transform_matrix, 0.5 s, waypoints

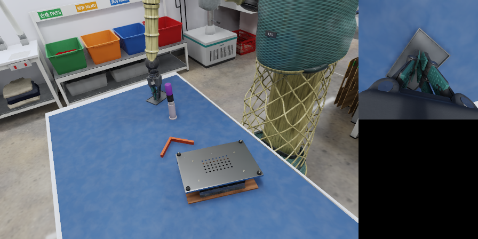R 603 -509 24, 5 4 -100, 59 -81 0, 6. Base. Camera 1186 671 831, -42 -67 -61, -81 59 -9
matrix: 0.805 0.591 0.054 0.603 0.590 -0.806 0.044 -0.509 0.070 -0.004 -0.998 0.024; gripper: 0.006
base: 0.000 0.000 0.000

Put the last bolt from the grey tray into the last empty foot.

matrix: 0.804 0.592 0.056 0.603 0.590 -0.806 0.044 -0.509 0.071 -0.003 -0.997 0.071; gripper: 0.000
